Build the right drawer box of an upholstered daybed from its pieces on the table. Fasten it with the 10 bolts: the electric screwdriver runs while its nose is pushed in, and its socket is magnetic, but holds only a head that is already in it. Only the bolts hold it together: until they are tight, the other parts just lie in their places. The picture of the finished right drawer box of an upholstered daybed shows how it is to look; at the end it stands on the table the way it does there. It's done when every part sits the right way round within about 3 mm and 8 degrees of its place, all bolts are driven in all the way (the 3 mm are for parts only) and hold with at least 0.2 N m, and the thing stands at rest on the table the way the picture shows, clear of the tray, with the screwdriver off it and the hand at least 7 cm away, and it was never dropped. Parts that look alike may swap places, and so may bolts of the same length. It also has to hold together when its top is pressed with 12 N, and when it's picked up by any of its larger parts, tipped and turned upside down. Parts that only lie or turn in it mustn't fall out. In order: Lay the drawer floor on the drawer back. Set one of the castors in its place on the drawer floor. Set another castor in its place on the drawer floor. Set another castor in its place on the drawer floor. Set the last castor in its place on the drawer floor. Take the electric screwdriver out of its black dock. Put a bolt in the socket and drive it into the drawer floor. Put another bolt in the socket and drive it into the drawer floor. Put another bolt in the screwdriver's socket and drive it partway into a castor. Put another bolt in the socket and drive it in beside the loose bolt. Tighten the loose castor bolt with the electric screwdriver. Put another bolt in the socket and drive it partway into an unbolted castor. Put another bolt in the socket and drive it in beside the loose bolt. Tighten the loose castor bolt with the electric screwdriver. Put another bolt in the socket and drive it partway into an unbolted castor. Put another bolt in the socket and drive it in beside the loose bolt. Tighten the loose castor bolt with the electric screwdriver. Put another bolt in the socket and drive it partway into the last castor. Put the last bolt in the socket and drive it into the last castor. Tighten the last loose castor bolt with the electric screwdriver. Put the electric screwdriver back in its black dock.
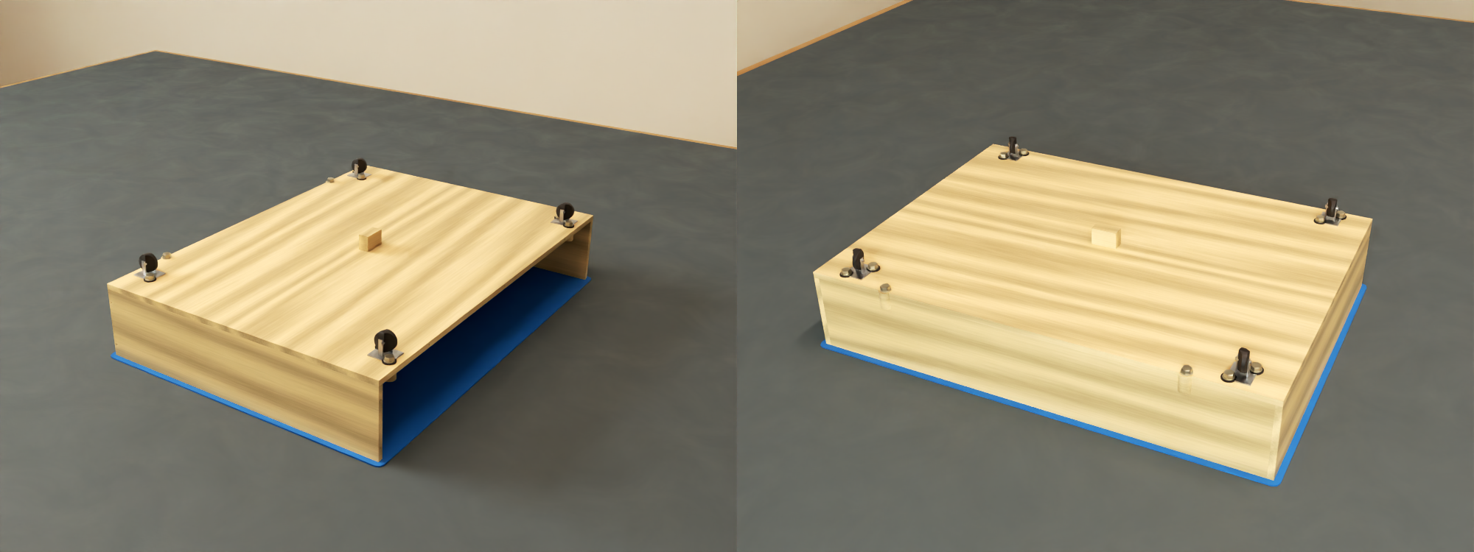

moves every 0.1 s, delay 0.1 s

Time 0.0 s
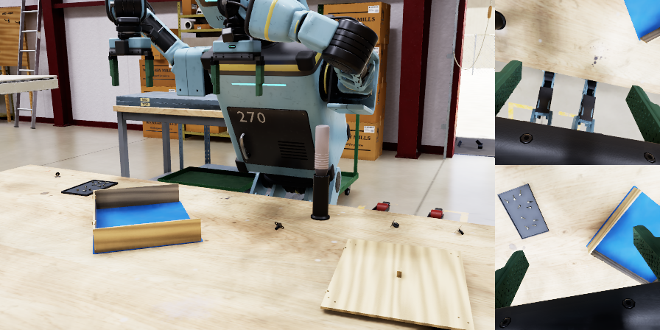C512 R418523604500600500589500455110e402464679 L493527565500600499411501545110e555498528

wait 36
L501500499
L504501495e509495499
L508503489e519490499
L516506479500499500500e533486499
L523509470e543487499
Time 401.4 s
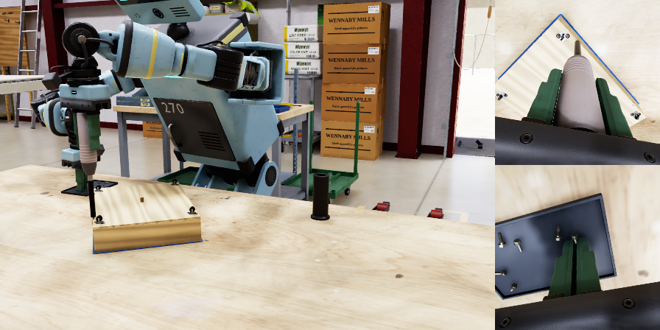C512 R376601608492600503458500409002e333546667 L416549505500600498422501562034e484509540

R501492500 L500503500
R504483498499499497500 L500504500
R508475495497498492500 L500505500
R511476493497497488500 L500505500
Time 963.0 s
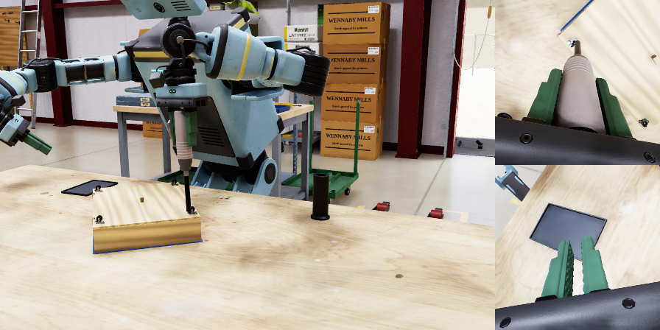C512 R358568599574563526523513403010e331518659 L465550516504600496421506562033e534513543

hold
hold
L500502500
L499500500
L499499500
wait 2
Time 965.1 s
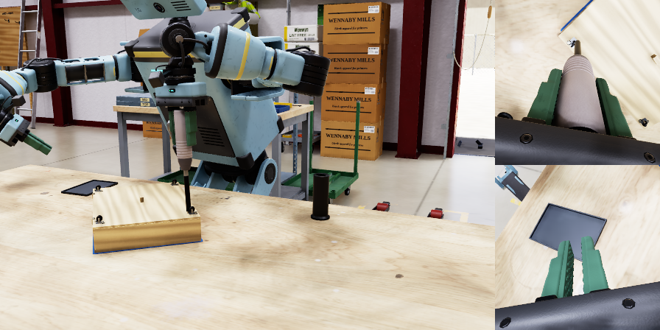C512 R358568599574563526523513403010e331518659 L465549516504600496422506562033e534513543

hold
hold
hold
hold
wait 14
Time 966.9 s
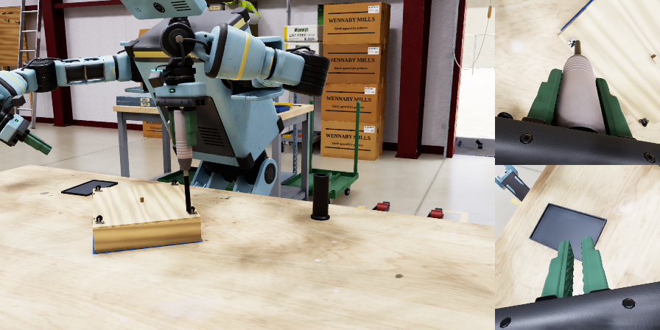C512 R358568599574563526523513403010e331518659 L465549516504600496422506562033e534513543

hold
hold
hold
hold
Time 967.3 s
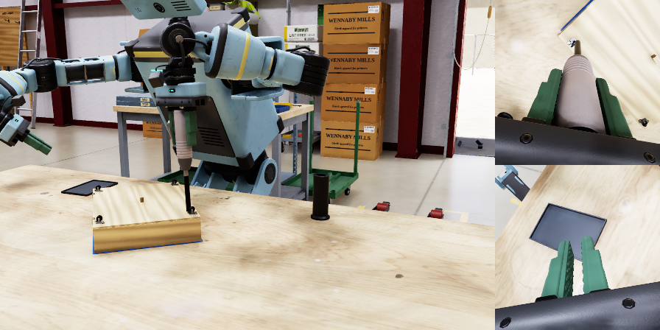C512 R358568599574563526523513403010e331518659 L465549516504600496422506562033e534513543

hold
hold
L499501500500500499500
L497503502499500498500
L497505502498500498500
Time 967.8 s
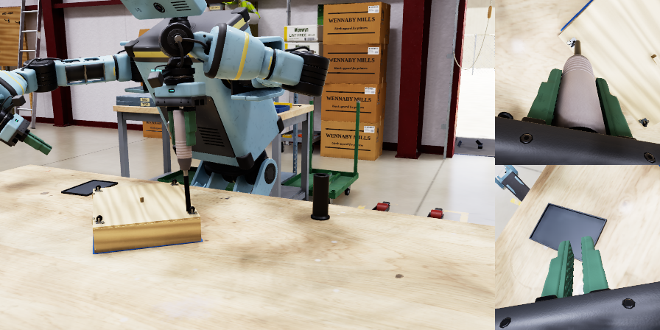C512 R358568599574563526523513403010e331518659 L465549516505600495422507562033e533513543

L498506501
L500506500
hold
hold
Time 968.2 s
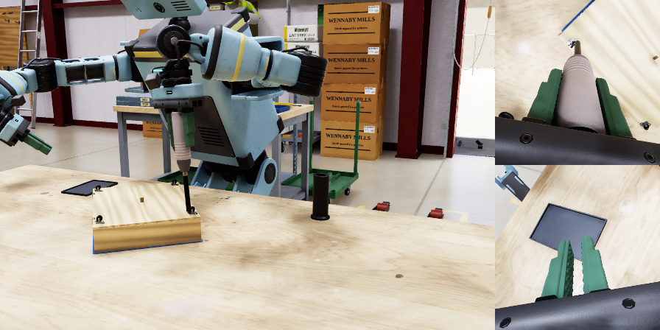C512 R358568599574563526523513403010e331518659 L464550516507600493422510562033e532513543

hold
hold
hold
hold
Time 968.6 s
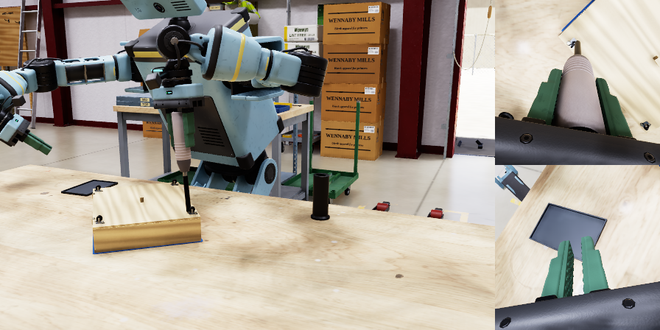C512 R358568599574563526523513403010e331518659 L464550516507600493422510562033e532513543

hold
hold
hold
hold
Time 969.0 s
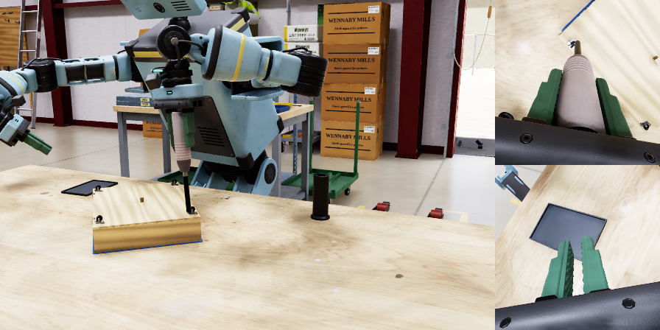C512 R358568599574563526523513403010e331518659 L464550516507600493422509562033e532513543

hold
hold
hold
hold
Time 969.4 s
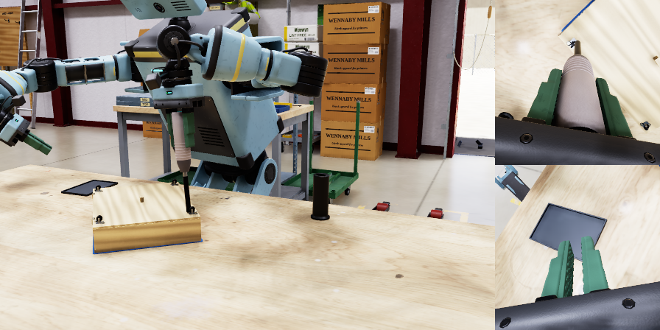C512 R358568599574563526523513403010e331518659 L464550516507600493422509562033e532513543

hold
hold
hold
hold
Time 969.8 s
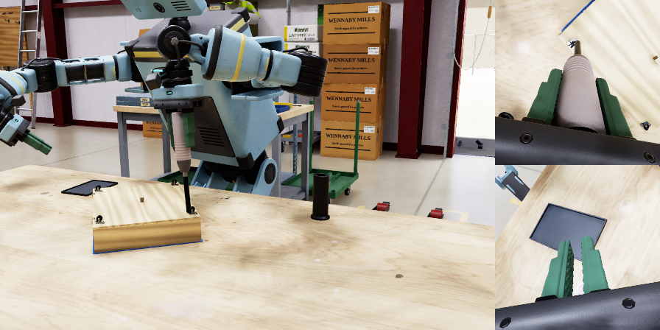C512 R358568599574563526523513403010e331518659 L464550516507600493422509562033e532513543

hold
hold
hold
hold
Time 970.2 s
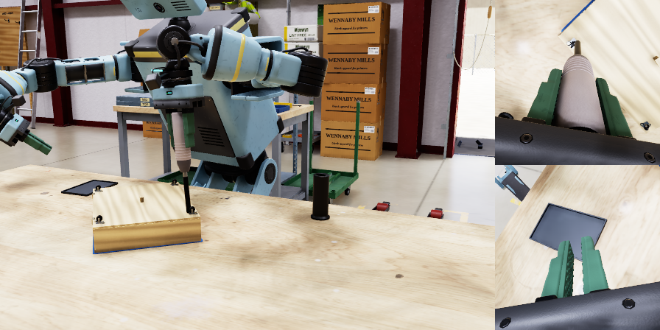C512 R358568599574563526523513403010e331518659 L464550516507600493422509562033e532513543

hold
hold
hold
hold
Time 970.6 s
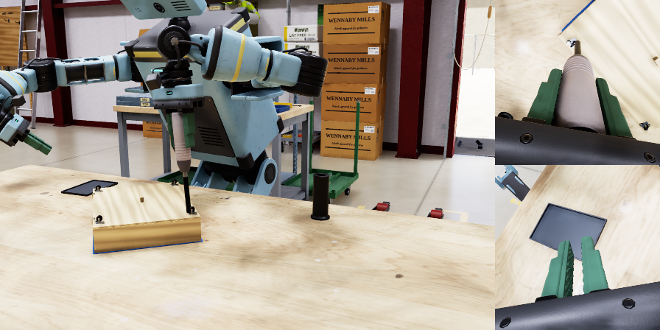C512 R358568599574563526523513403010e331518659 L464550516507600494421509561033e532513543

hold
hold
hold
hold
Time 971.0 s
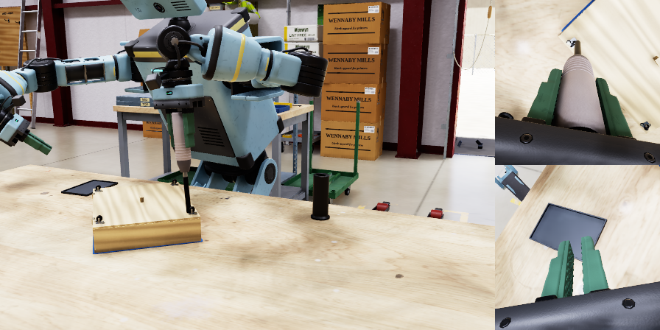C512 R358568599574563526523513403010e331518659 L464550516507600493422509562033e532513543

hold
L500502500
L500500500
L501499500500501501500
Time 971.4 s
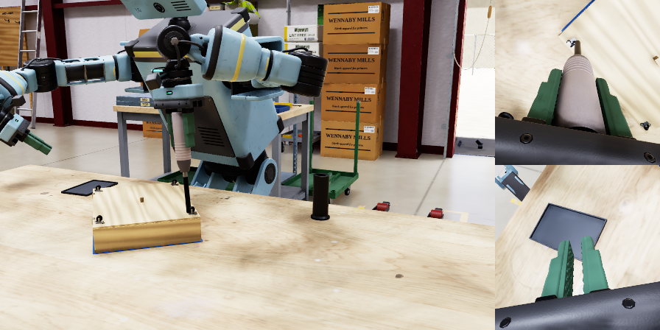C512 R358568599574563526523513403010e331518659 L464550516507600493422509562033e532513543

L503500503498501503500
L503500503
L497499496503499498500
L495498494505499496500
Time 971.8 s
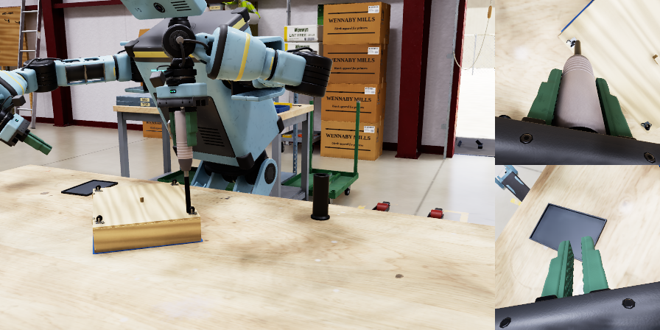C512 R358568599574563526523513403010e331518659 L465550517504600492422509562033e535513544

L500498501499500500500
L504497506496501504500
L499497499501500501500
L495497495504500497500
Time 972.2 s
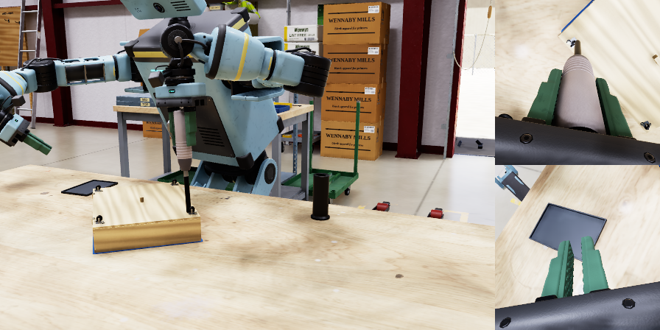C512 R358568599574563526523513403010e331518659 L465549517505600492422508562033e534513543

L499498501499500500500
L505497506495500503500
L504497502498500502500
L499496497502500499500
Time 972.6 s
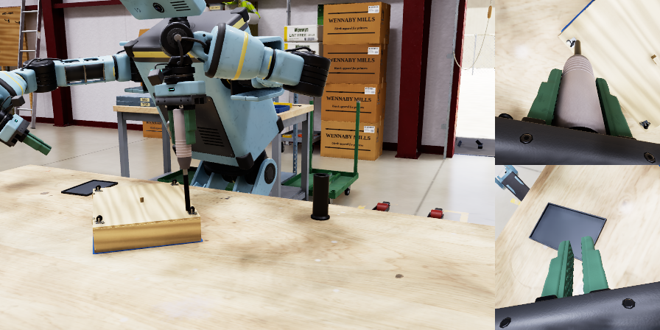C512 R358568599574563526523513403010e331518659 L465549517504600491422509562033e534513543

L496494497502500498500
L497489500
L500483502e498490499
L503480500501500501500e502485501
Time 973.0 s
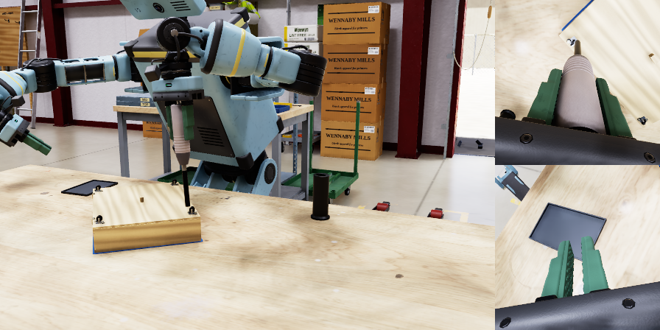C512 R357568599574563526523513403010e331518659 L464545516506600494422509562033e532512542

L510479493503500504500
L515483488504500506500
L518499488505500506500
L514508491503500505500
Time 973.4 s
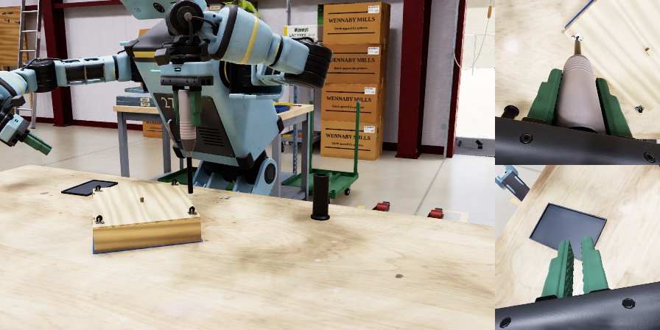C512 R357568599574563526523513403010e331518659 L469538513500600499422501562033e535508544

L507510495
L501506499500500500500
L499503500
hold
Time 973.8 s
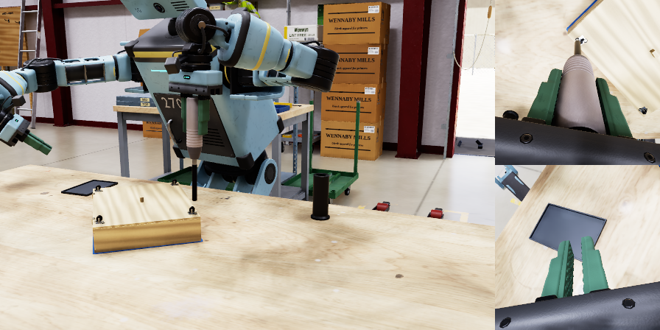C512 R358568599574563526523513403010e331518659 L471542511497600501422497562033e539510545

hold
hold
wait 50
L502503500501500501500
L504508500502500502500
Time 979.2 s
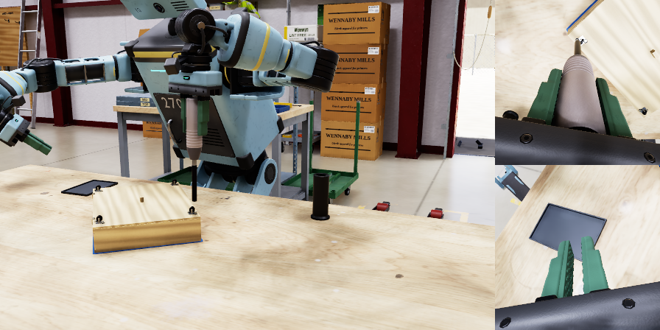C512 R358568599574563526523513403010e331518659 L471542511497600501422497562033e539510545

L504510500502500502500
L503510500e506500503
L501507500
L499504501
